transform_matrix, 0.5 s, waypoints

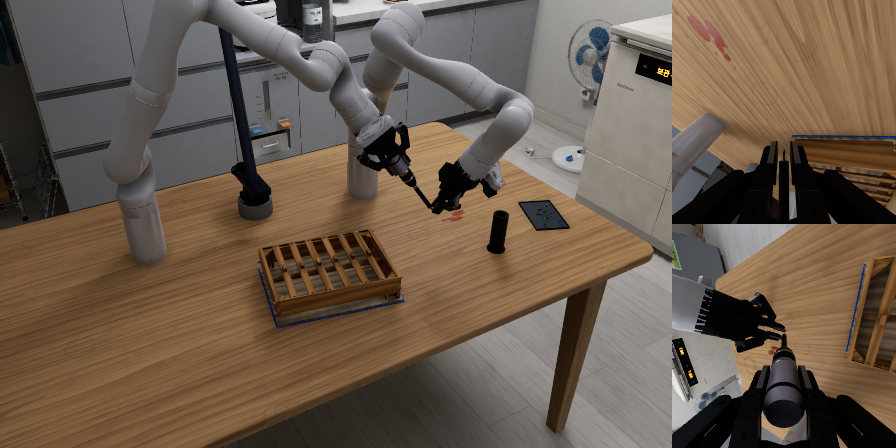R 405 214 289, 7 57 -82, -16 -81 -57, 31. L 433 331 156, -45 -23 -86, 81 -51 -29, 14. Camera 1466 -515 955, -74 39 -55, 48 88 -1
right matrix: 0.984 -0.162 0.071 0.405 -0.174 -0.806 0.566 0.214 -0.034 -0.570 -0.821 0.289; gripper: 0.031
left matrix: 0.376 0.811 -0.449 0.433 0.829 -0.511 -0.227 0.331 -0.413 -0.287 -0.864 0.156; gripper: 0.014

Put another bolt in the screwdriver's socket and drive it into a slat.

right matrix: 0.988 -0.139 0.072 0.412 -0.156 -0.813 0.561 0.187 -0.019 -0.566 -0.824 0.303; gripper: 0.021
left matrix: 0.398 0.806 -0.438 0.425 0.817 -0.529 -0.229 0.361 -0.416 -0.266 -0.869 0.170
